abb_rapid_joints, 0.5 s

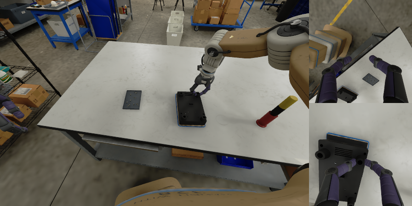R joints 99 30 -129 61 -58 18 -137, 512 -387 63, 9 -4 -100, -14 -99 3, 14, tips 0 -17 145, 0 14 146. L joints 139 35 -123 109 -76 34 3, 370 290 277, 0 1 -100, 90 43 0, 44, tips 0 30 146, 0 -30 146. Torso joints 471. Base. Head -15 50. Camera 99 -20 575, 62 -17 -77, -26 -97 0
T_ROB_R: MoveAbsJ [99.4,29.6,-129.2,60.6,-58.2,17.8,-136.6], vmax, fine, tool0;
T_ROB_R: g_MoveTo 14.2;
T_ROB_R: Set_thumb [0.0,-16.8,145.1];
T_ROB_R: Set_index [0.0,14.0,145.7];
T_ROB_L: MoveAbsJ [138.9,35.4,-122.9,109.4,-75.7,33.9,2.6], vmax, fine, tool0;
T_ROB_L: g_MoveTo 43.9;
T_ROB_L: Set_thumb [0.0,30.2,146.0];
T_ROB_L: Set_index [0.0,-30.3,146.4];
Set_torso [470.8];
Set_base [0.0,0.0,0.0];
Set_head [-15.0,50.0];

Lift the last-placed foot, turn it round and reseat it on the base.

T_ROB_R: MoveAbsJ [99.0,29.4,-128.7,60.0,-58.7,17.6,-134.8], vmax, fine, tool0;
T_ROB_R: g_MoveTo 0.0;
T_ROB_R: Set_thumb [0.0,-13.2,144.5];
T_ROB_R: Set_index [0.0,8.4,143.9];
T_ROB_L: Set_thumb [0.0,31.1,145.9];
T_ROB_L: Set_index [0.0,-30.3,146.2];
Set_base [0.0,0.1,0.0];
Set_head [-14.9,50.0];
